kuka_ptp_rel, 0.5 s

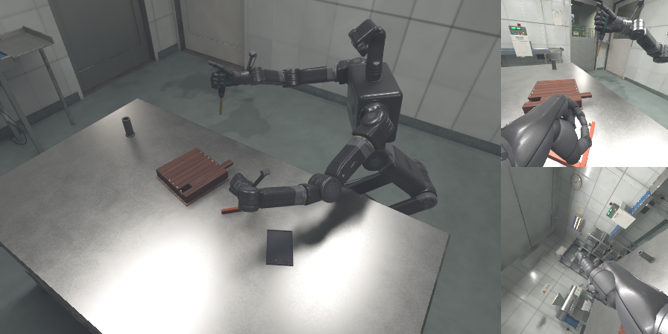R joints 81 14 -55 80 10 -25 143, 696 79 384, 30 94 16, 95 -31 6, 0, tips 65 95 80, 22 43 70, 5 42 70, -12 39 69, -29 46 72. L joints 62 44 -6 48 93 -107 -33, 534 395 116, -32 -58 -75, -77 62 -15, 0, tips 18 -40 106, 20 -52 108, 7 -45 64, -10 -43 57, -22 -41 52. Torso joints 189. Base. Camera 476 1313 1059, 4 -73 -68, -100 -7 1

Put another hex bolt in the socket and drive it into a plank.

R: PTP_REL {A1 2.38, A2 -1.38, A3 -0.99, A4 2.23, A5 0.88, A6 0.08, A7 1.32}
L: PTP_REL {A1 -1.42, A2 -8.87, A3 2.85, A4 3.13, A5 3.29, A6 7.24, A7 17.87}
